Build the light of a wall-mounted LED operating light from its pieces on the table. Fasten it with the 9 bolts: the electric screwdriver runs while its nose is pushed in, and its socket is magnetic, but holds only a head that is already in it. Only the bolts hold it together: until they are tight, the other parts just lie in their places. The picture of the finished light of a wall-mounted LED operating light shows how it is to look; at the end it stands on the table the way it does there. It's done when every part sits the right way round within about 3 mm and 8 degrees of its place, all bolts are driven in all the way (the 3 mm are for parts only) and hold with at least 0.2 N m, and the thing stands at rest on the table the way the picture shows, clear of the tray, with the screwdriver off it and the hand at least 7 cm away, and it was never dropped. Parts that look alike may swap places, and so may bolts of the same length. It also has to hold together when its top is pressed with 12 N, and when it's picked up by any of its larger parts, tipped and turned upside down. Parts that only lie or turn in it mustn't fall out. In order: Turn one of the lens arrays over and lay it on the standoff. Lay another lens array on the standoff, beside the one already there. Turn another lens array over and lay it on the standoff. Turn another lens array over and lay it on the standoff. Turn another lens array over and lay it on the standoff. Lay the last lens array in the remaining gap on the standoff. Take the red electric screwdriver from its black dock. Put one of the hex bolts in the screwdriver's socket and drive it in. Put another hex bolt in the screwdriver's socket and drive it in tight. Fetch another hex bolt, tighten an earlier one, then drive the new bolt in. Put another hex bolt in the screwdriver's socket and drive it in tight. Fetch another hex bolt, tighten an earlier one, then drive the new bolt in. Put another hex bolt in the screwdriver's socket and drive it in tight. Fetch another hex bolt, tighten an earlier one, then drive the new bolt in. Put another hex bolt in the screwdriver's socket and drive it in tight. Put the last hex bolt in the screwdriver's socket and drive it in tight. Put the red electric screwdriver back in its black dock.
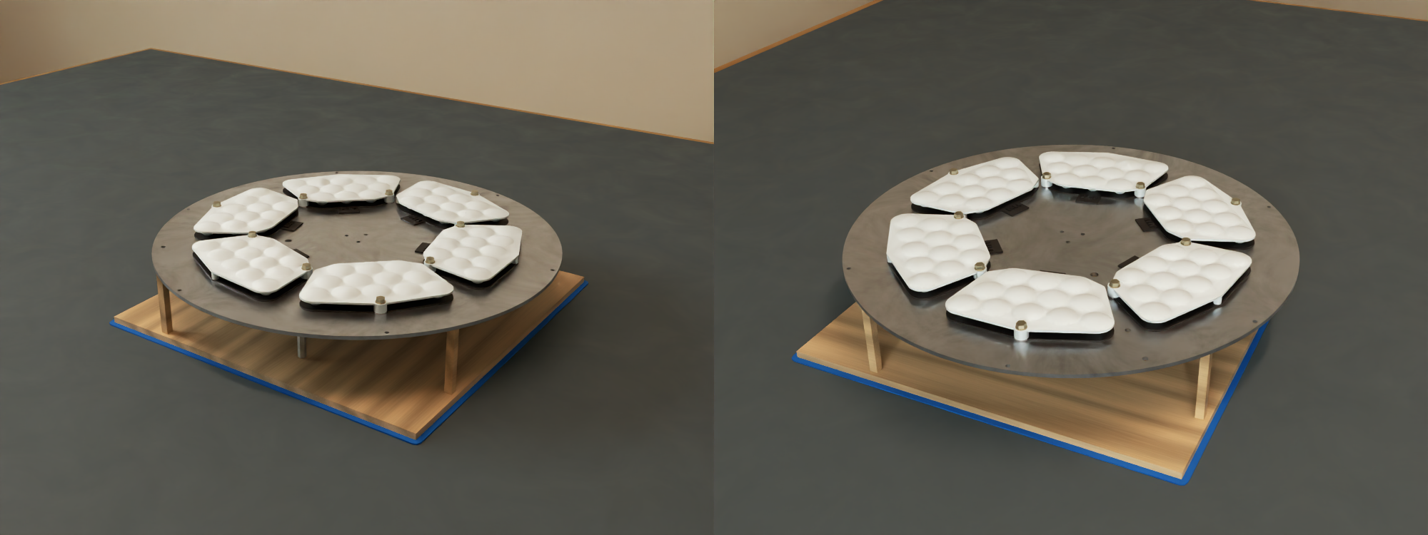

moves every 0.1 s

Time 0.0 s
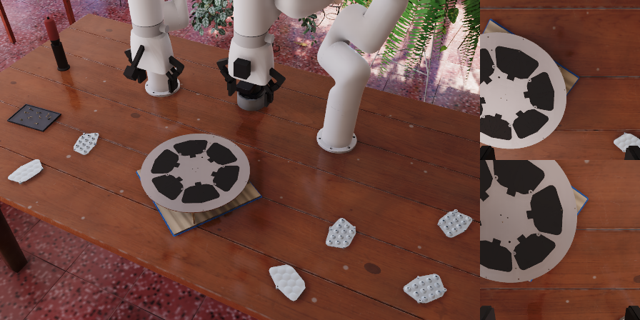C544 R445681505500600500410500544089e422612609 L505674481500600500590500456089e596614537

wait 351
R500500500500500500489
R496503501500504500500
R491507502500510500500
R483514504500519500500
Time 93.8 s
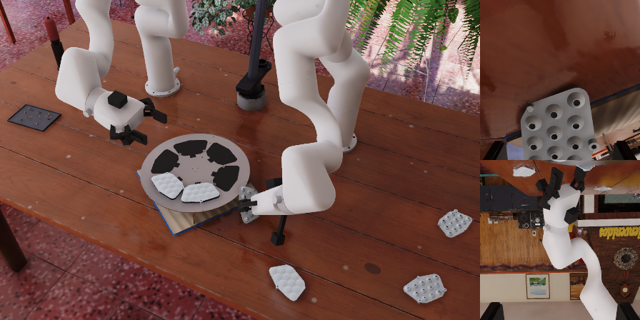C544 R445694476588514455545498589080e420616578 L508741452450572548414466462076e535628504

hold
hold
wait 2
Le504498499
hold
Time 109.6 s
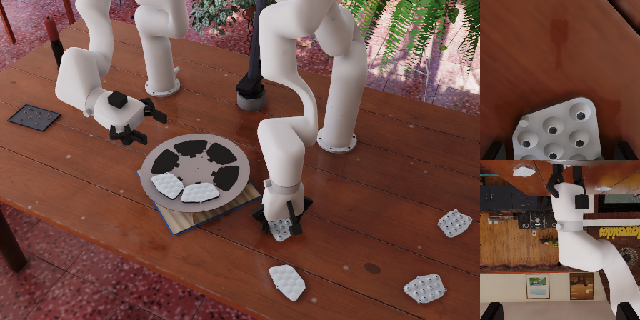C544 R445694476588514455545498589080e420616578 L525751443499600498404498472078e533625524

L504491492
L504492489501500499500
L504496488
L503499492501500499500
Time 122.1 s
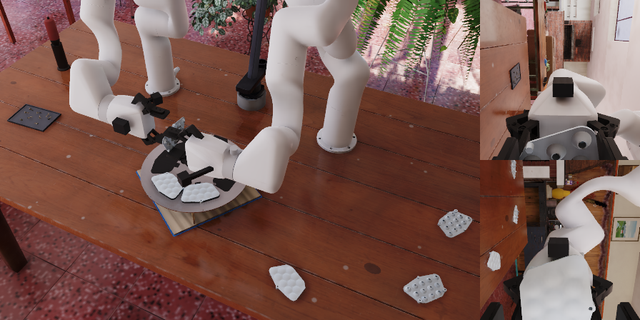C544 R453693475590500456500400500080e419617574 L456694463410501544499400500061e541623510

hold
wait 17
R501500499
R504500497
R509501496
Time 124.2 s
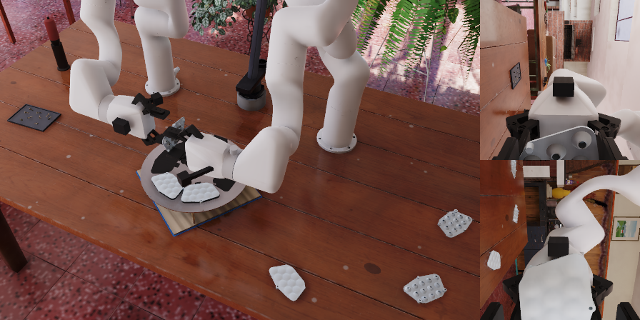C544 R453693475590500456500400500080e419617574 L456695464410501544499400500061e541623510

R511501495
R510501496
R506500496500501499500
R504501497
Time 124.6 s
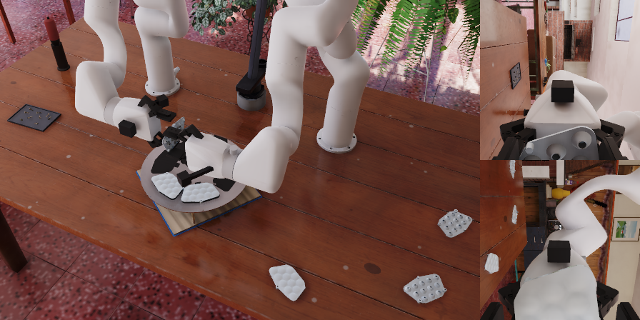C544 R457694473590499456499400500080e420618573 L456695464410501544499400500061e541623510

R502500499
hold
R501499500
hold
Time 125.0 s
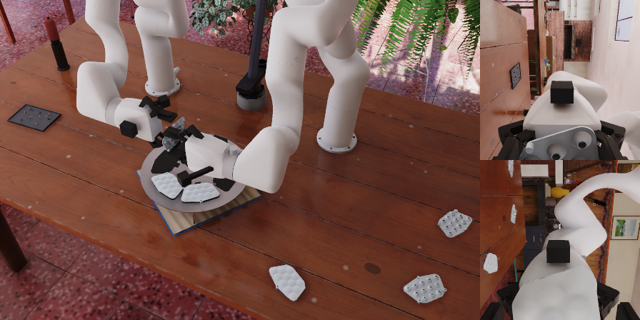C544 R458694473589499455499400500080e420618573 L456695464410501544499400500061e541623510

R500500500500500500482
hold
hold
hold
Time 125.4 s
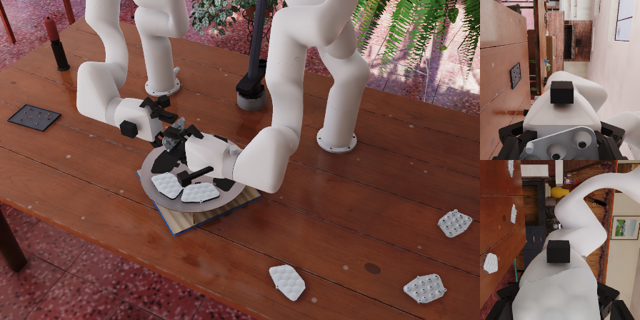C544 R458694473589499455499400500069e420618573 L456695464410501544499400500061e541623510

hold
hold
hold
R500500500500500500496
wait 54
L500500500500500500517
hold
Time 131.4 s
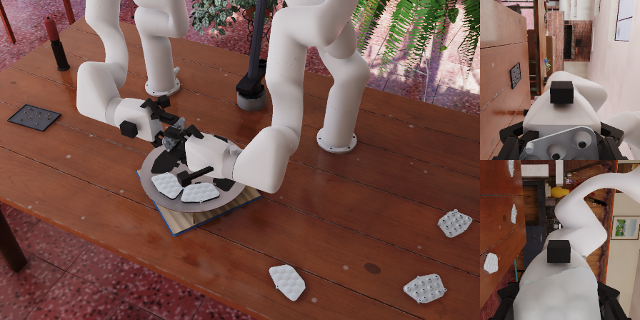C544 R458694473589499455499400500066e420618573 L456695464410501544499400500061e541623510

hold
R500500500
hold
hold
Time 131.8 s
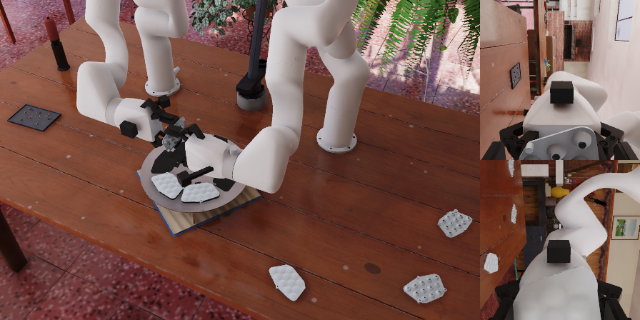C544 R458694473589499455499400500066e420618573 L456695464410501544499400500078e541623510

hold
hold
R499500501 L502500499
R493499504 L508499496
R488501507500500503500 L517500491499499500500
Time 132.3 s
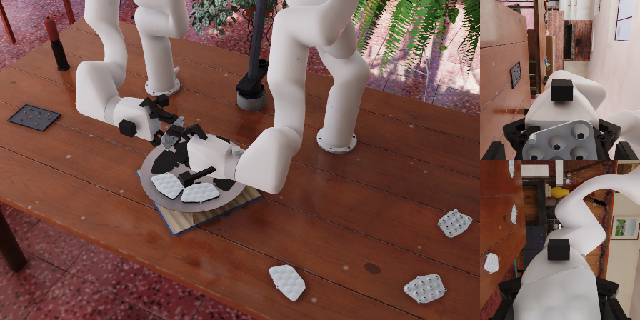C544 R457694474589499455499400500066e420618573 L457694463410501544499400500079e541623509

R493508512498499514500 L529504484497499498500
R504516517495498525500 L538508480495500496500
R513519517494496531500 L543509477491501493500e505499494
R518521516495494534500 L545512478489502491500
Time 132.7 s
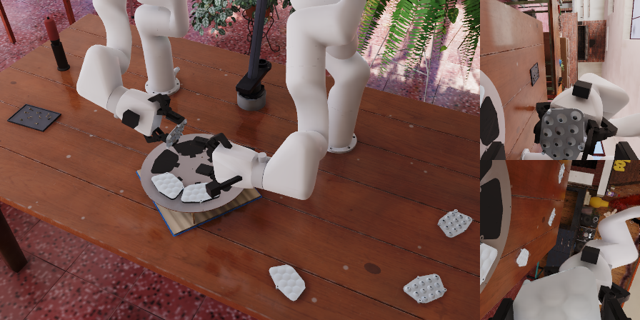C544 R458701481586528458535407508066e424614583 L475698454411512543491401510079e544622507

R520520514496493535500 L544514479488502490500
R521520515496491535500 L545516479488502490500
R520519516497489534500 L546515479488502490500
R519519516498487533500 L546517479488502489500e501502495
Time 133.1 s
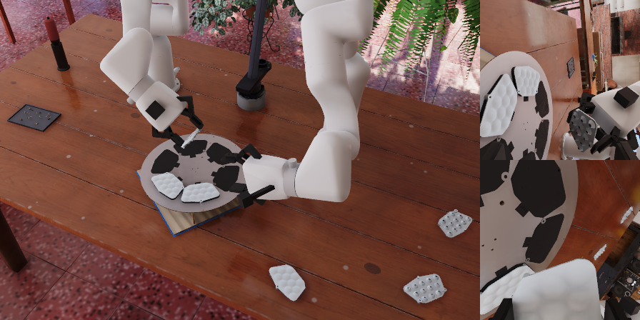C544 R466708487571562466569431519066e429612593 L492704446414530542479405525079e547621505

R519517515499485532500 L545516479487503489500
R520517515500484531500 L543516480488504489500
R520517514502482531500 L544516476488504489500e496506491
R520519515504481530500 L544517476488504489500
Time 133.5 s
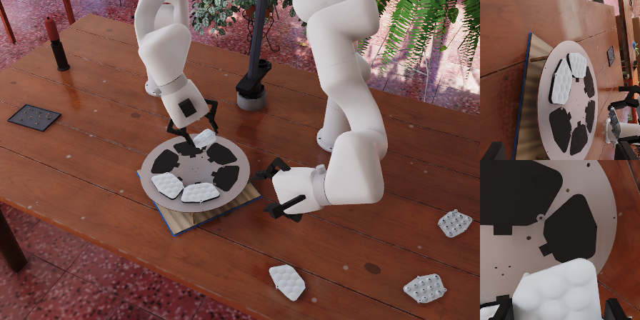C544 R474717494538591482587472542066e432612594 L514712436424553537465418545079e547623502

R520521515506481528500 L543515477488504489500
R520524515507480527500 L544514477489504489500e495507490
R516529513507482523500 L545515478489505488500
R510531509507486518500 L544516480489505488500
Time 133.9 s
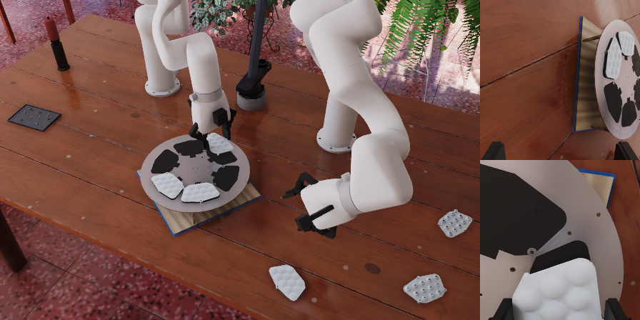C544 R482726499509599495579496561066e434614583 L531717427434568533457431558079e545626497

R505525505504492510500 L544514479489505489500e496508491
R502515501 L544514480490505489500
R500507500500500500500 L545513479490506488500
L548514478489506487500e496510488
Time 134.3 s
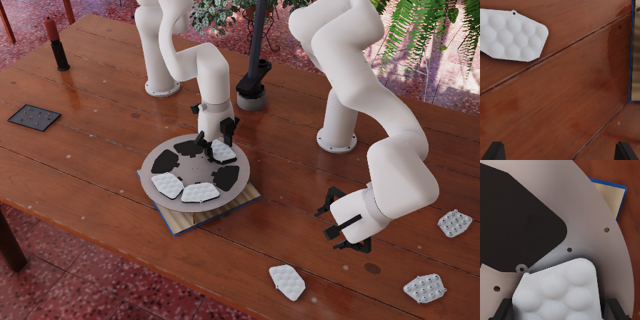C544 R483734500500600500575500566066e435616576 L551723418449582525452449571079e544629492

L546514478490506488500
L545515479490506488500e495512487
L548515478490506487500
L545517479491506487500
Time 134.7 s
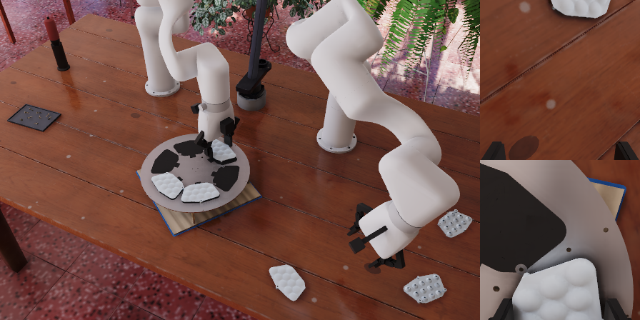C544 R483734500500600499575500566066e435616576 L570729409467593516452468582079e543634486

L547518477491506487500e497516484
L544518477492507487500
L542518478492507487500
L542518479492506488500e498518485
